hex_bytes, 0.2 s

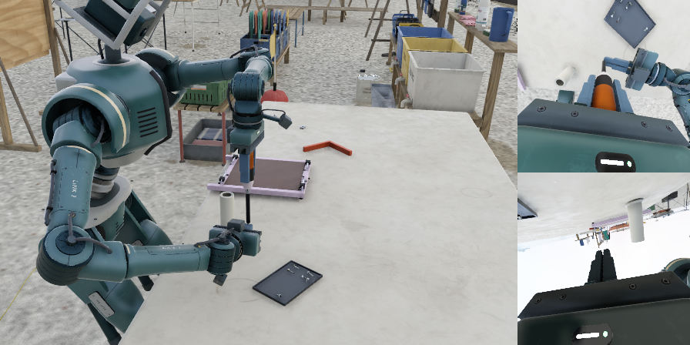R -24 640 1096, 26 24 94, -96 0 26, 2. L -22 499 1107, 0 100 0, -29 0 -96, 30. Base. Camera 738, 0 41 91, 100 -1 0

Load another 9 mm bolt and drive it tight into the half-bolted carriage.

800800800800800800FEF8028067FF7EF7EB67BFFF800800800
